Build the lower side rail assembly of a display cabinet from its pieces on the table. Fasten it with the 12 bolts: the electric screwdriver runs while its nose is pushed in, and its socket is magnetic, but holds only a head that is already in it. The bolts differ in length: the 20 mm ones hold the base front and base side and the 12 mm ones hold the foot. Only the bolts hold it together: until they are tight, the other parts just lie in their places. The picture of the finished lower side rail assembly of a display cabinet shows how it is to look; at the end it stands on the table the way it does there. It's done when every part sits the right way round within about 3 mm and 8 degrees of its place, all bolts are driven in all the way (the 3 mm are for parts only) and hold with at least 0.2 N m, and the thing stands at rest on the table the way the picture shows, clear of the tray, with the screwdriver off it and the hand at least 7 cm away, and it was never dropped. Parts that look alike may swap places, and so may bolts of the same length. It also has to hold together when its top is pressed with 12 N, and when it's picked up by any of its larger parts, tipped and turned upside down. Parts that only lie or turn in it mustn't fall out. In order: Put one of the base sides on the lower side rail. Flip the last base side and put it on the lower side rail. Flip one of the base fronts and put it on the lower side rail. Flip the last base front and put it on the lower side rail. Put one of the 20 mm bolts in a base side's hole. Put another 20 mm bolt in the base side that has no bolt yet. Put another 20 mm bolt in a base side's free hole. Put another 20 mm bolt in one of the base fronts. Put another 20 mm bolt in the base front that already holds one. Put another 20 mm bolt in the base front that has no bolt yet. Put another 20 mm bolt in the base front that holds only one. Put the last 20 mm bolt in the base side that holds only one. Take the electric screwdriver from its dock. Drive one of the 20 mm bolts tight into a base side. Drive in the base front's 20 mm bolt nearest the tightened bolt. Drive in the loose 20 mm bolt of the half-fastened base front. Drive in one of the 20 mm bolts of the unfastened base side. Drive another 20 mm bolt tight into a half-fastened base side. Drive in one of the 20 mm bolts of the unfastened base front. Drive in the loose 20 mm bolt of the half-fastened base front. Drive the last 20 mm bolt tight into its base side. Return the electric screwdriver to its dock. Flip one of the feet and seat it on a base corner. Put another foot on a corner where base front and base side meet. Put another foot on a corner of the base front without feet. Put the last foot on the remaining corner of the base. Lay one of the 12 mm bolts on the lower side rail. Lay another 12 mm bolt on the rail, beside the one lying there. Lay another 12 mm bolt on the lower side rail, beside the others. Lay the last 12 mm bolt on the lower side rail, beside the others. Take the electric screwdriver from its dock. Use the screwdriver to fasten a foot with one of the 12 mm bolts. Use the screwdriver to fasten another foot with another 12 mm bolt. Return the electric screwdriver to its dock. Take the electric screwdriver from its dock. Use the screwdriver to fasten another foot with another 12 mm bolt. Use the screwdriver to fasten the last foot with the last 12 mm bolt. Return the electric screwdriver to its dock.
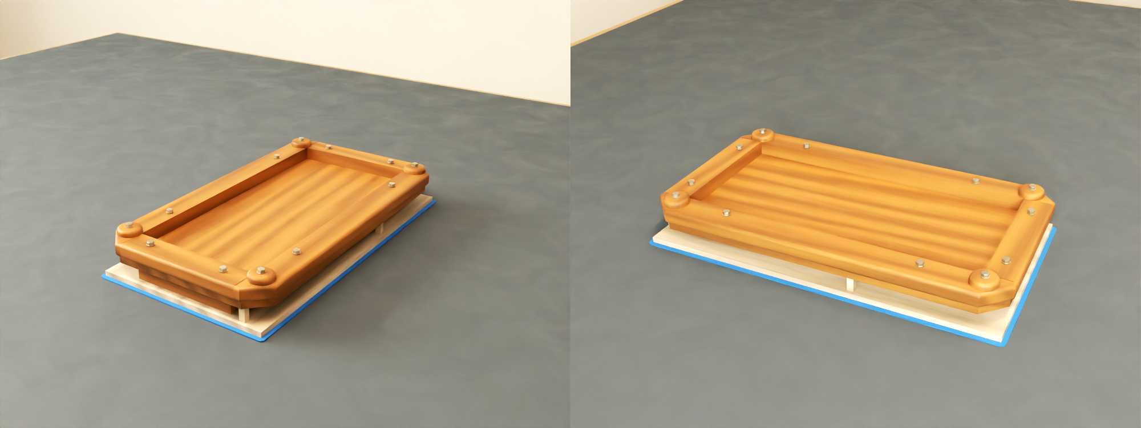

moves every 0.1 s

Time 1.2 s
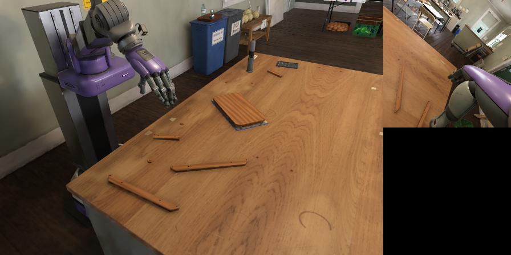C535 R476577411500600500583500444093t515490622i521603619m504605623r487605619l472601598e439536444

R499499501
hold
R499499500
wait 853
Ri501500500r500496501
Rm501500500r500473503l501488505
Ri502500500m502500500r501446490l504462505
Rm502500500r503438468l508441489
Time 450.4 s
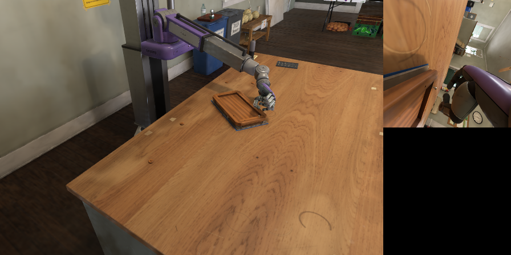C535 R579649507437542434572500431000t517534604i518562605m506537586r491531578l482532570e572620574

R508474540508494489500
R510478549512492486500
R510481551515491484500
R511480551515490482500
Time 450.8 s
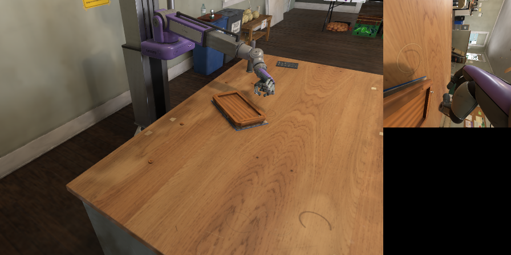C535 R583642524452560436578496438000t517534604i518562605m506537586r491531578l482532570e565606588

R510478551514490481500
R510478549514490481500
R509479547512490482500
R508484538508492487500
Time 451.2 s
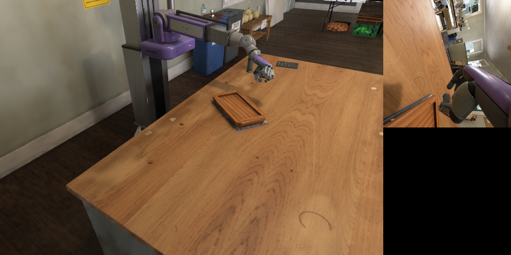C535 R589633547482581445585485449000t517534604i518562605m506537586r491531578l482532570e555594601

R506489530504495492500
R504494516
R501497506501499499500
R499499500
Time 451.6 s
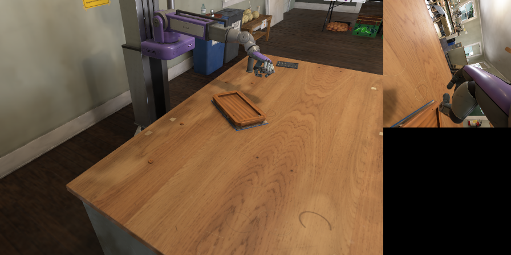C535 R591631553487583446586482452000t517534604i518562605m506537586r491531578l482532570e552591607

hold
hold
B500501500
B500506500
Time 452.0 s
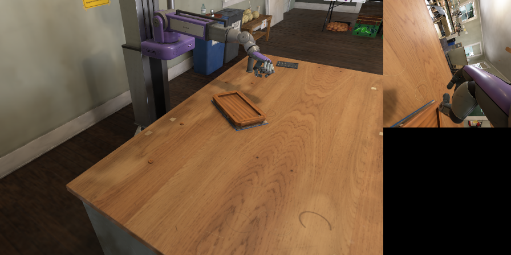C535 R591631553487583446586482452000t517534604i518562605m506537586r491531578l482532570e552591607

B499513500
B498522500
B497531500
B497540500
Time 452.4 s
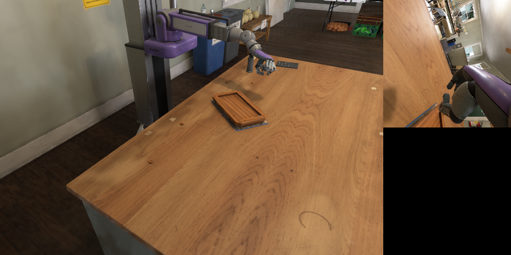C535 R596631562487584447586482452000t517534604i518562605m506537586r491531578l482532570e556591614

B496547500
B495553499
B495559499
B495565500
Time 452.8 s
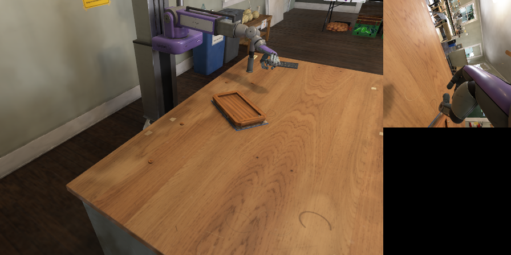C535 R605631579487584447586482451000t517534604i518562605m506537586r491531578l482532570e567591632

B494569500
B494571500
B494574499
B494573500
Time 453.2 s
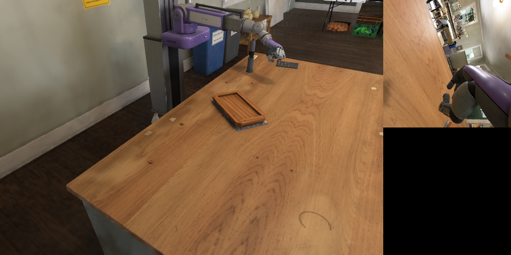C535 R622631608487583446585482451000t517534604i518562605m506537586r491531578l482532570e581591658

B494573500
B494571500
B494570499
B494566499
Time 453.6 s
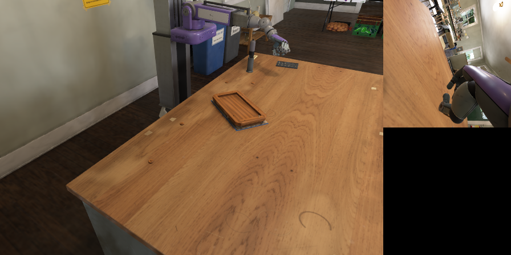C535 R636631633487583446585482451000t517534604i518562605m506537586r491531578l482532570e596591684

B495562500
B495555500
B496549500
B497541500
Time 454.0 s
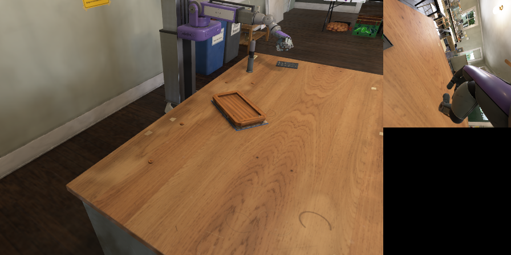C535 R647631652487583446585482451000t517534604i518562605m506537586r491531578l482532570e608591704

B497534500
B498525500
B499516500
hold
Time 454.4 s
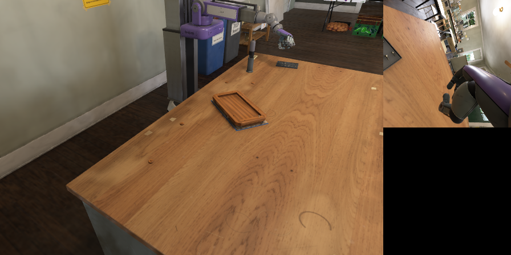C535 R652631660487583446585482451000t517534604i518562605m506537586r491531578l482532570e613591714

hold
hold
hold
hold
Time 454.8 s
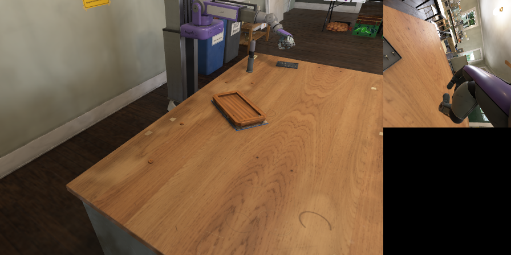C535 R652631660487583446585482451000t517534604i518562605m506537586r491531578l482532570e613591714

hold
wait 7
R500501504501499500500
R503504514502498499500
R506509526504496497500
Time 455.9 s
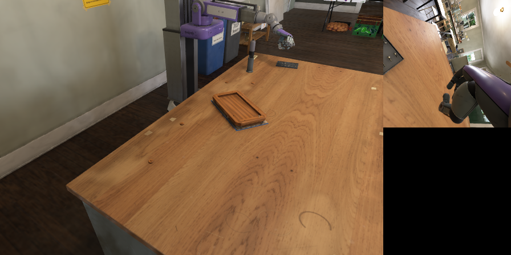C535 R653632662488584447586482452000t517534604i518562605m506537586r491531578l482532570e613591715

R508514538509493493500
R509517544513492490500
R510519546515492488500
R511518547516493487500
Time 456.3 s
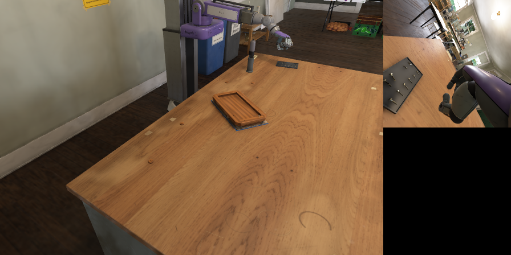C535 R656638677501591458588479457000t517534604i518562605m506537586r491531578l482532570e609595723

R511514548516493487500
R511513549515494487500
R510515547515494488500
R508520541513495491500
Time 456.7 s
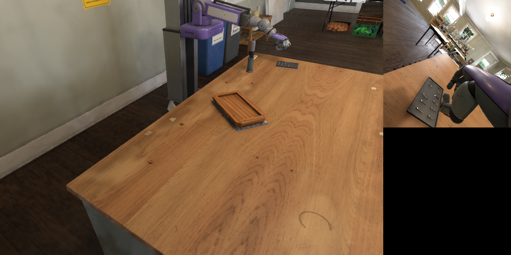C535 R662645700522596480587472460000t517534604i518562605m506537586r491531578l482532570e605601732

R506522530509496496500
R504522518
R502521509502498501500
R501516503
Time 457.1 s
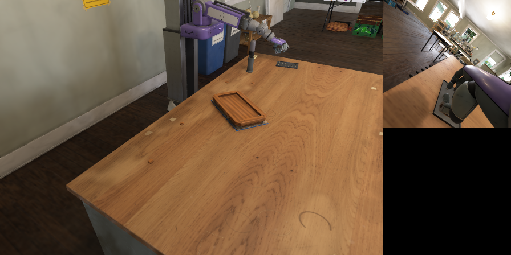C535 R664655709525596488588472461000t517534604i518562605m506537586r491531578l482532570e605608735

R500508500
R499502499
hold
hold
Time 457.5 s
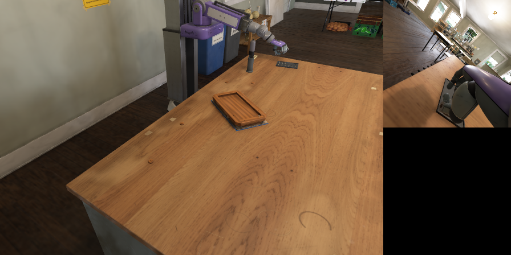C535 R665657709525596489588473462000t517534604i518562605m506537586r491531578l482532570e606610735

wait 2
Rt500501499i500499502
Rt500504494i499495509
Rt502509486i499491513
Rt503509481i500490511l499500501
hold
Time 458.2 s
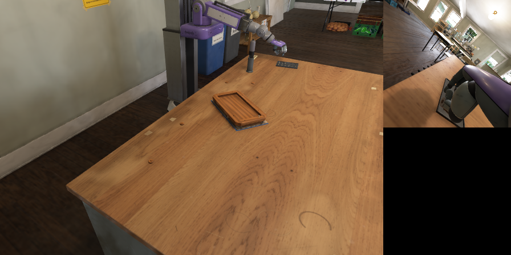C535 R665657709525596489588473462000t519541594i517556616m506537586r491531578l482532570e606610735

Rt501503492
Rt501501495i500497500l499500500
Rt500501496
Rt500501498i500497499
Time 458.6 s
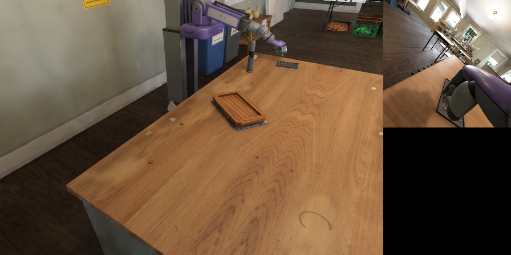C535 R665657709525596489588473462000t521545582i518550619m506537586r491531578l481532571e606610735

R499500500t500500498i500501500
R500506500i500501500
R500512500i500501500
R500515500
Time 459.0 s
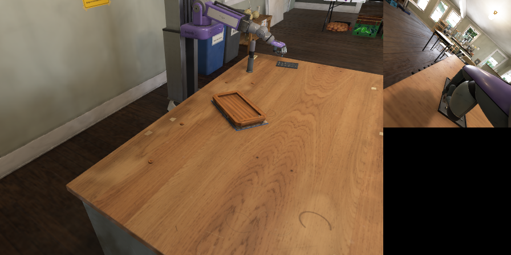C535 R665660709525596489588473462000t521544581i518550619m506537586r491531578l480532571e606612735

R499512500
R499507500500500499500i500500501
hold
hold
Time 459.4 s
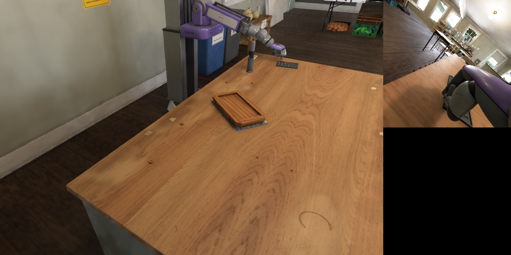C535 R665663709526596489588472462000t521544580i518550619m506537586r491531578l480532571e606616735

hold
hold
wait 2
R499502500
R499506500
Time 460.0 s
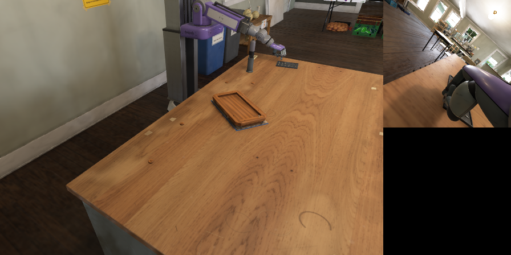C535 R665664709526596489588472461000t521544580i518550619m506537586r491531578l480532571e606616735

R499508500
R499507500
hold
hold
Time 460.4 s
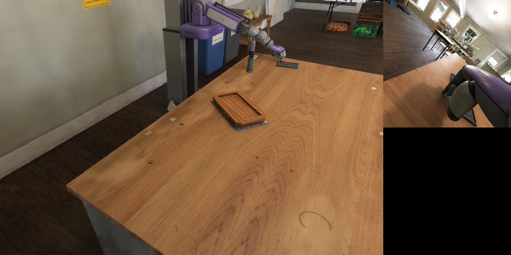C535 R665667709526596489588472462000t521544580i518550619m506537586r491531578l480532571e606618735

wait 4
R500500499
R500501499
hold
R499501500
